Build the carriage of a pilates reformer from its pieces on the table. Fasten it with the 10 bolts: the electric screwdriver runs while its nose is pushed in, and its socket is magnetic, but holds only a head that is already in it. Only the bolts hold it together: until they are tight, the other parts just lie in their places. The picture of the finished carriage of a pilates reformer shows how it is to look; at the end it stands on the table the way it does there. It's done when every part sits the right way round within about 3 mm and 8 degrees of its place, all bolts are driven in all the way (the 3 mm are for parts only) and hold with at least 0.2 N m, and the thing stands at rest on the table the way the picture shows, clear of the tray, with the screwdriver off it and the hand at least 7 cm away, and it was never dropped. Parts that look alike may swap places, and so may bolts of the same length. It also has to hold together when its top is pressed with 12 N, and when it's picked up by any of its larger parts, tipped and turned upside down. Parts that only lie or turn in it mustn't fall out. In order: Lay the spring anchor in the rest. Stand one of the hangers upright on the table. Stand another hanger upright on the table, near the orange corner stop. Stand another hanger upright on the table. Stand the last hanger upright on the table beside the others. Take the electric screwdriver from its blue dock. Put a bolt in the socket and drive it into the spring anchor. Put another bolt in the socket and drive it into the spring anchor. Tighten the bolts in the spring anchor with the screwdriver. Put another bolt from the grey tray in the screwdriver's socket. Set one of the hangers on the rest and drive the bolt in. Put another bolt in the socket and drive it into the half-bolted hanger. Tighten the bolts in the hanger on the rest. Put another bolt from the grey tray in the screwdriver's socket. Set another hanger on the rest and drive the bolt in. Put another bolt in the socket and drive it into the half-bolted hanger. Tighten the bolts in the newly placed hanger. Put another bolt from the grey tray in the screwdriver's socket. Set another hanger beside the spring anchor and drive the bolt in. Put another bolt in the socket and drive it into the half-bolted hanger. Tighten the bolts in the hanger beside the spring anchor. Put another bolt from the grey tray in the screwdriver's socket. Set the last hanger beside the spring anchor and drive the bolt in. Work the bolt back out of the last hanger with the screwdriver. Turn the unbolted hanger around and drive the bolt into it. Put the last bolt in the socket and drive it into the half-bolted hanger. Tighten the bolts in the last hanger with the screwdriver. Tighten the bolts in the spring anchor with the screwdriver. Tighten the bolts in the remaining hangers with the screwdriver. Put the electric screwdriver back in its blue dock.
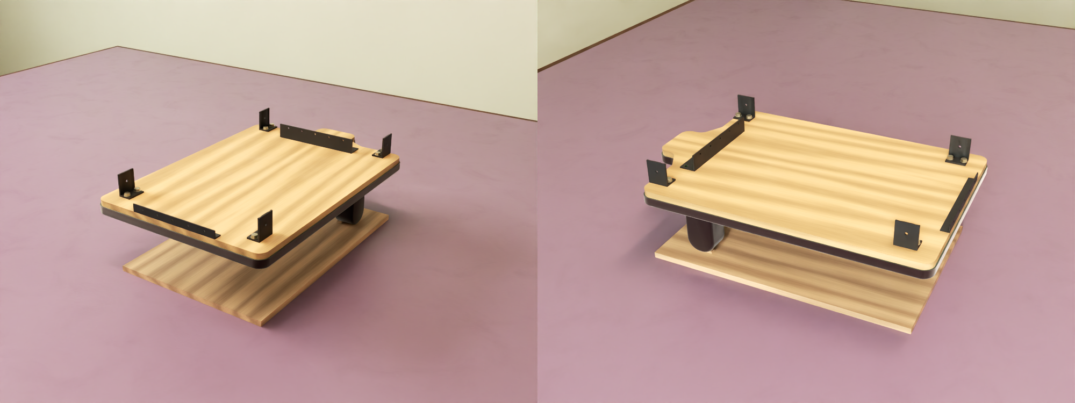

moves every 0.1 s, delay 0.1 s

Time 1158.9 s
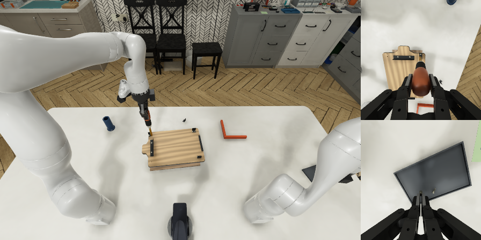C550 R672696320499600500599501488002e633549325 L463641373501600501487500599034e433531306

hold
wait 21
L500500500
L501503500
L501506501
L501507500
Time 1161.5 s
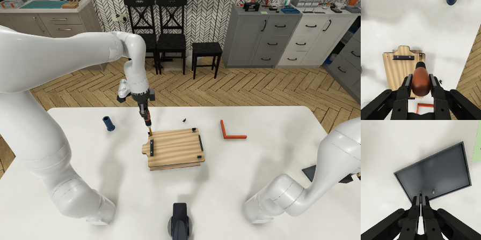C550 R672696320499600500599501488002e633549325 L463641373501600500487500599034e433531306

L500505500
L500501500
L499499500
L499498500
L500497499
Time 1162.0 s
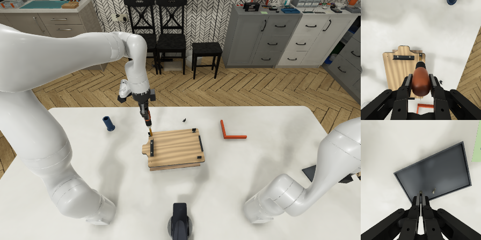C550 R672696320499600500599501488002e633549325 L463641373500600500487500599034e434532307

hold
hold
hold
hold
hold
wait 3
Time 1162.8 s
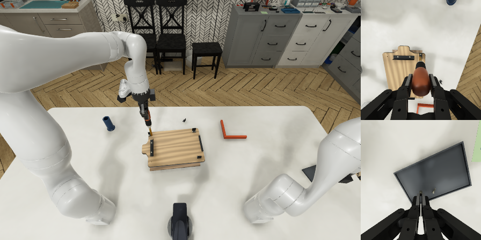C550 R672696320499600500599501488002e633549325 L463641373500600501487500599034e433531306

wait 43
L500499500500499500500
L500500500500497500500
L500499500500495500500
L500498500500495500500
L500497500
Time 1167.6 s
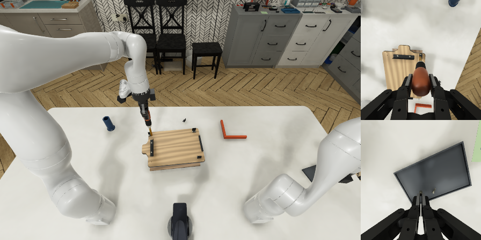C550 R672696320499600500599501488002e633549325 L463641373500600500483500598034e433531306

L500496500500502500500
L500495500
L500495500500499500500
L500497500500497500500
L500498500500498500500
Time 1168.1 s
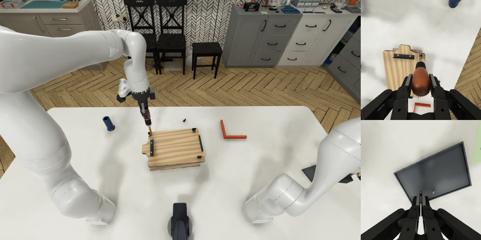C550 R672696320499600500599501488002e633549325 L463639373500600500481500598034e433531306

hold
hold
hold
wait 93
R500495500 L500494500
R499486501 L500485500
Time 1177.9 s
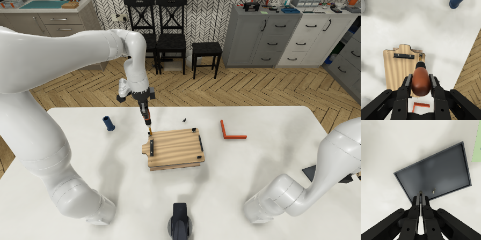C550 R672696320499600500599501488002e633549325 L463639373500600500480500598034e433531305

R491480504502496503500 L501477501
R476480508504490508500 L503473500500501500500
R462485511507484512500 L514474496500504500500
R453490514509481514500 L530477491500508500500
R447493514509480516500 L543483487500511501500
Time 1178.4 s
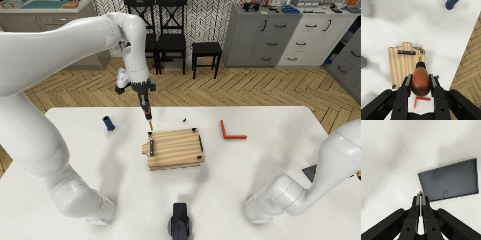C550 R661687324487599506599513506002e627543319 L467627372501600501483500599034e432531303

R446492515510479517500 L550487485500513501500
R446492515510479517500e509503496 L553489483500514500500
R446492515510479517500 L553489483500514499500
R445493514510479517500 L551489483500513499500
R446493513510479517500 L551488483500513500500e526507506
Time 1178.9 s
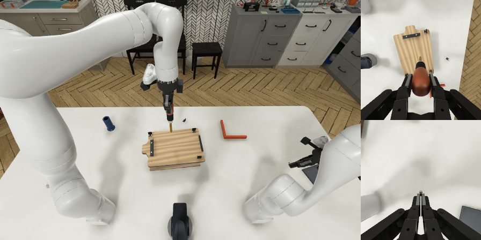C550 R633682332456589511582535546002e629543314 L493620364500600501508499600034e439532305

R447491514510479517500 L552488483500514500500
R447490515510479517500 L553488485500514500500
R447490515510479517500 L552488486500514499500
R447492514510479517500 L552489485499514499500
R448493514510479517500e514520525 L551490485500513500500
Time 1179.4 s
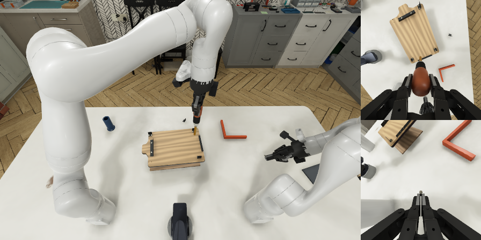C550 R604678339429570503545542579002e636548319 L521614355500600501533499594034e455538310

R449492514510479516500 L549493485500512500500
R449492514510479516500 L536502489500509499500
R448492513510479516500 L517512495500505499500
R448491513510480517500 L505513499
R448490513510480516500 L500506501
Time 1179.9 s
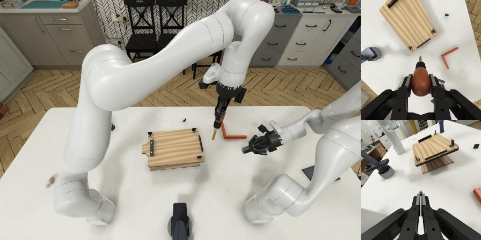C550 R577674347414548482498532595002e641560334 L539615350500600500548500588034e470546313

R448490513510480516500e493528541 L499499501
R448490513510479516500
R451491514509480516500
R453492513509481515500
R463491510507486511500
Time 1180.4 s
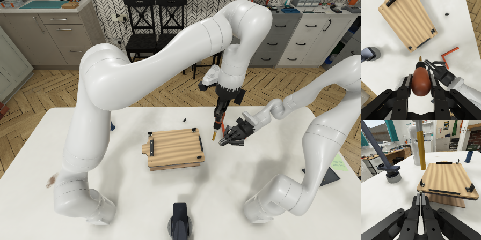C550 R552669354414530458460511591002e637575356 L539616350501600501548499588034e470546313

R478489506504491507500
R491491504502497503500
hold
R500499500
hold
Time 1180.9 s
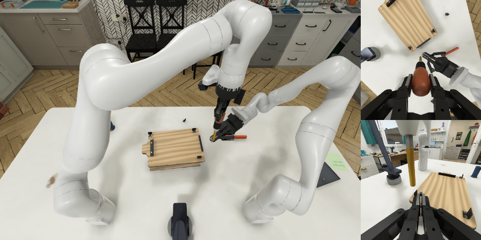C550 R541665357418524447445500584002e631580364 L539616350500600501547499588034e470546313

R501500500500500500500
hold
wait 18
L499502504
L498504509
L497506511
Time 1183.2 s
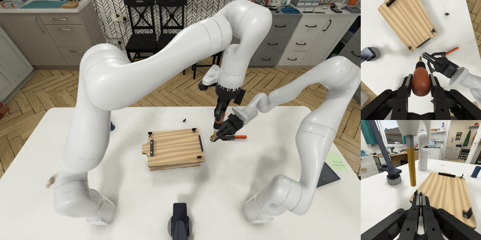C550 R541665357418524447446500584002e631580364 L539616350501600501548499588034e470546313

L498506508500501500500
R500499500 L499504504500509500500
L499502501500517500500
L500500500500522500500
L501500499501523500500
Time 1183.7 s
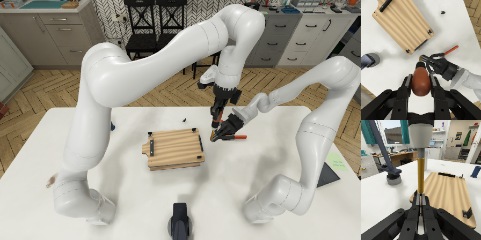C550 R541664357418524447446500584002e631580363 L538619354501600500558500581034e469546316

L501499500501523500500
L500499501500523500500
L499500501500523499500
L499500500500523499500
L500499499501524500500
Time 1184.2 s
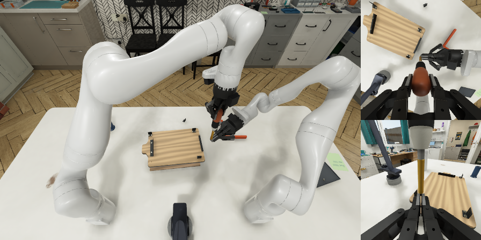C550 R541665357418524447446500584002e631580363 L537619354501600500587500549034e468546318

L500500500501523500500
L500500501500523500500
L501500501500523500500
L501500500501523500500
L500500500501523499500
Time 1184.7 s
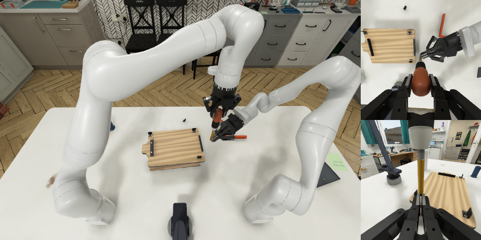C550 R541665357418524447446500584002e631580363 L538619354500600500600500507034e468547320

L500500501500523500500
L501500501500523500500
L500500500500523500500
L500500500500522499500
L500500500500510499500
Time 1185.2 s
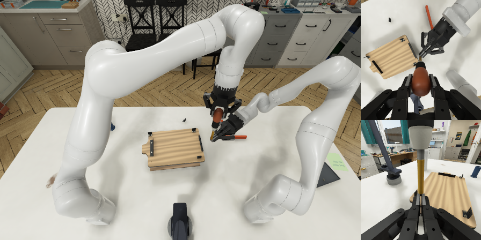C550 R541665357418524447446500584002e631580363 L538619355500600499595500469034e467548322

L500500500501497500500
L500500499501494500500
hold
hold
hold
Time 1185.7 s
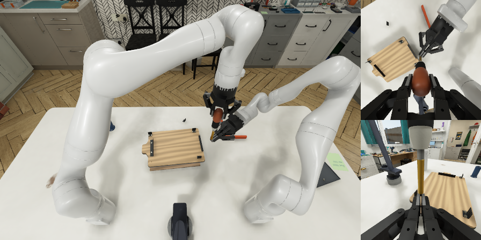C550 R541665357418524447446500584002e631580363 L538619355501600500592499460034e466547322

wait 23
R500500500500500501514
R500500500500500501507
R500500500500500500500
hold
R501500501 L500497500
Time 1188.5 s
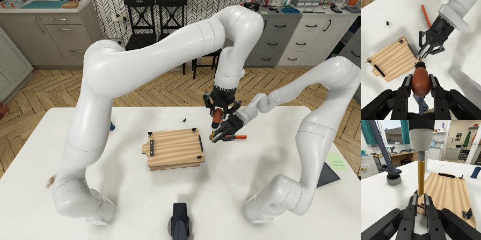C550 R541664357418523447446499584014e632580364 L537620355500600500592499460034e466547322

R507499504 L499491500
R512498510501500499500 L494485500
R506498522506498494500e484485498 L478488500
R494497532512495488500 L460496501
R480497538517492483500 L450500501
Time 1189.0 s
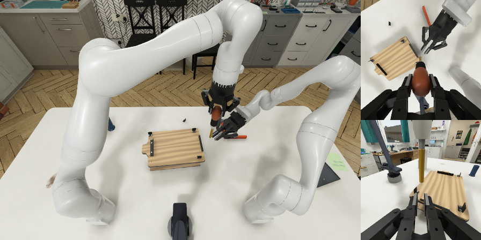C550 R544664361420528448445498583013e630578363 L534616355500600500592500460034e463545321

R473498540520491480500 L447498499
R469500541521491479500 L446497499
R470503543522492479504 L446497500
R471509542522492479500 L445499500
R471512541522492479500 L445499499
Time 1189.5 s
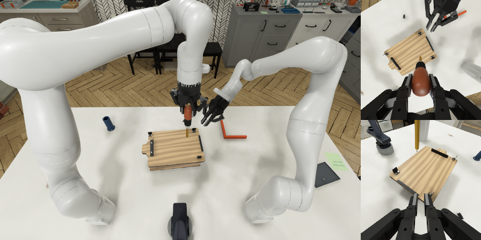C550 R531664383445570454431493572013e601562361 L506616355501600500592499460034e440534311

R473519540521493480497 L445499500
R473523539520493481500 L446499500
R475527538520493481500 L445499501
R476527536519493481500 L444498500
R478529534518493483500 L444497500
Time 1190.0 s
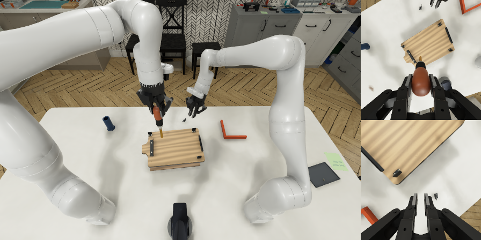C550 R518672402476594477421495561015e571561361 L479616355501600500592499460034e423529296

R481529530516494486500 L446497501
R489527518510496491500 L446498501
R496522506 L445499502
R501514501 L444500501
L444500500
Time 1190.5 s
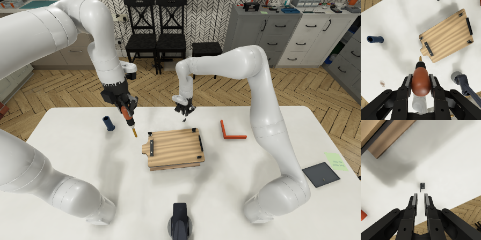C550 R509687416501600499414501552015e551568362 L447615355501600500592499460034e416528283

R500500500 L445500500
L446500501
L447500501
L451499500
L462499500
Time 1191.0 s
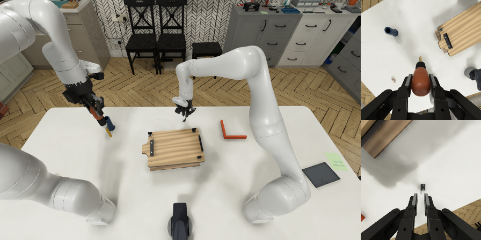C550 R509688415501600500414501552015e551569362 L420616356501600500592499460034e416529277

L475499500
L488500500
L496499501
hold
hold
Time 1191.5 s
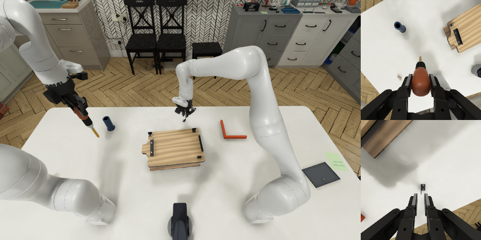C550 R509688415501600500414501552015e551569362 L406616356501600500592499461034e417529278

hold
hold
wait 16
R500501500
R500507501e494503500
R500515501500499499500
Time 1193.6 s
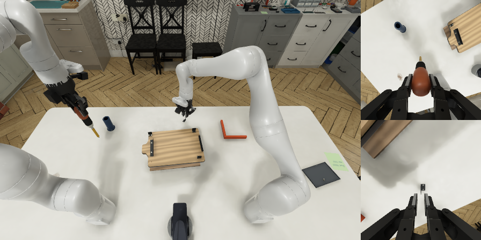C550 R509689416501600500415501552015e551569362 L406616356501600500592499460034e417529278

R500519500
R499517501
R500512501
R500508500
R500505500
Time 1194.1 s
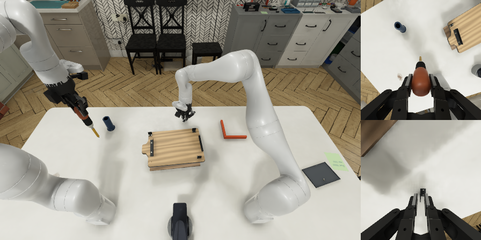C550 R509697416502600500414502551015e548573364 L406616356501600500592499460034e417529278

R501505499
R501503499
hold
hold
R499500500500500500486
R500500500
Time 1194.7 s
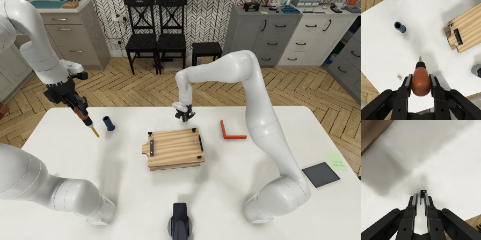C550 R509698416502600500414502551015e548573365 L406616356501600500592499460034e417529278

hold
hold
hold
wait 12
R500499500
R499493501
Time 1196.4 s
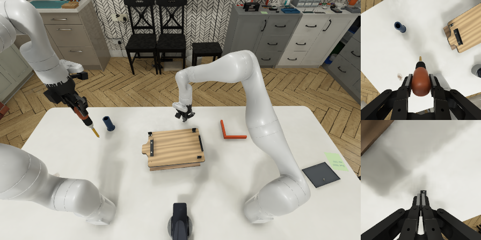C550 R509698416502600500414502551001e548573365 L406616356501600500592499460034e417529278

R499485501
R498477498
R497474493500501500500
R491472481500505500500
R485473468500510500500
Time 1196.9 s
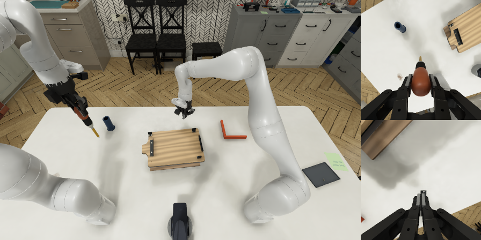C550 R508688414501600500415501552001e549569362 L406616356501600500592499460034e417529278

R480476461500512500500
R479476461500513500500
R478478460500513500500
R477478459500513500500
R478480458499514499500
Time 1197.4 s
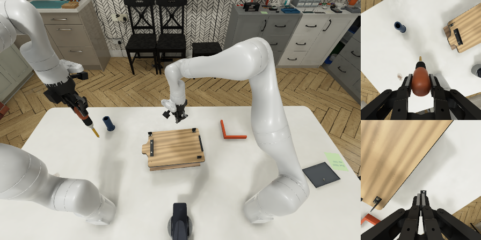C550 R497675393501600500429500571001e545556346 L406616356501600500592499460034e417529278

R479481458499514499500
R477485455500514500500
R474487454500514500500
R474491455500514500500
R474494456500515500500e485495472
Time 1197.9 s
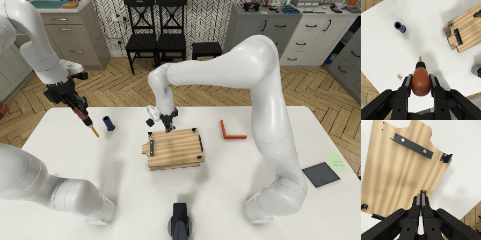C550 R485667370502600500450501587001e540549330 L406616356501600500592499460034e417529278

R474497454500515500500
R476500453500514500500
R477502454500514500500
R476503456500514500500
R478508460500513500500
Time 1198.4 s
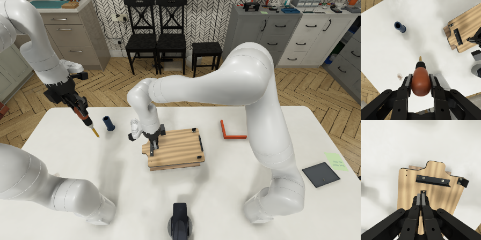C550 R473666348502600500473501596001e532547316 L406616356501600500592499460034e417529278

R482515467500510500500
R490518481500506500500
R497517493
R501511500
R501505500499500501500
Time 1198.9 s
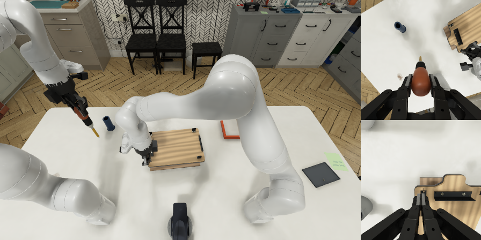C550 R465674334502600500488501599001e525550310 L406616356501600500592499460034e417529278

hold
R500499501
hold
hold
hold
hold
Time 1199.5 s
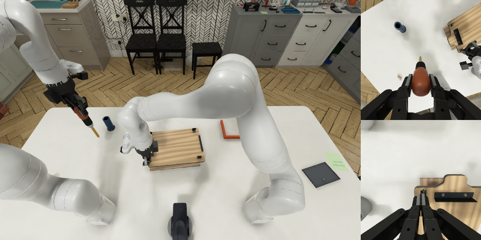C550 R465674335501600499488501599001e525550311 L406616356501600500592499460034e417529278

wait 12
R500501500
R500504499
R500507499
R500506499
R500504499
R501503500
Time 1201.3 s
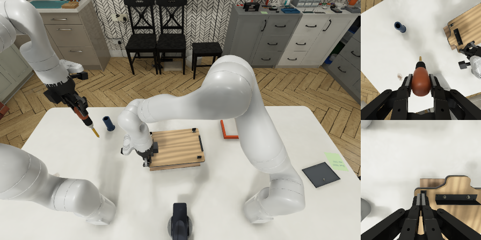C550 R465676334501600499488501599001e524550311 L406616356501600500592499460034e417529278

R501503500
hold
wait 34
R500500500500500500514
R500500500500500500507
hold
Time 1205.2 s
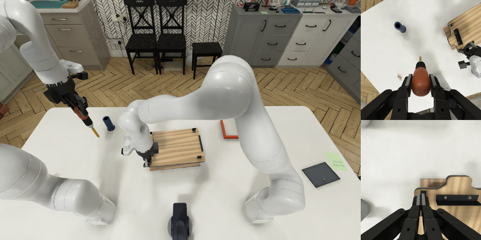C550 R466677334501600499488501599001e524551311 L406616356501600500592499460034e417529278

hold
hold
R500494500
R500486500
R504477500e511490492 L506501498
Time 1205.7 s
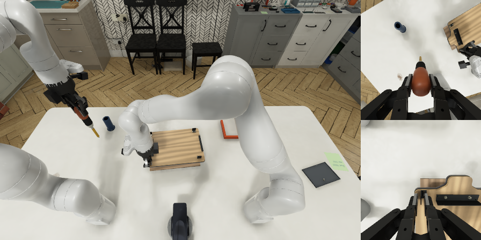C550 R466677334501600499488501599013e524550311 L406616356501600500592499460034e417529278

R512473500500499500500 L515503495
R525474499500497500500 L529504490
R539478499500495500500 L541505486
R549482498500494499500 L549506484
R550482497500494500500 L552507484
